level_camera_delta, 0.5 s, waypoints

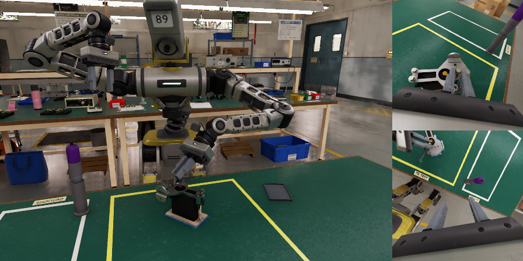R -308 96 838, 3 97 -24, -58 -18 -79, 52. L -60 352 730, -62 57 -54, -65 2 76, 14. Base. Camera 1234, 0 28 96, 100 1 0

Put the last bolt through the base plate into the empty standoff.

R500500500 L501506500500500500495 B500500500
